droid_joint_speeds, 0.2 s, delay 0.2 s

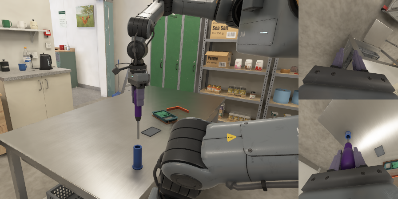R joints 101 20 -119 100 -64 6 -41, 464 -104 318, -1 -1 -100, 49 -87 0, 34. L joints 18 62 -46 101 -58 -25 -2, 382 341 142, 13 -15 -98, 94 -28 17, 30. Torso joints 598. Base. Camera 415 655 561, 0 -96 -29, -100 -1 3

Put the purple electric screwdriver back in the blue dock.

[-0.09, -0.03, -0.04, -0.07, 0.05, -0.06, -0.03, 0.74, 0.00, 0.00, 0.00, 0.00, 0.00, 0.00, 0.00, 0.68, 0.000, 0.000, 0.000, 0.00]
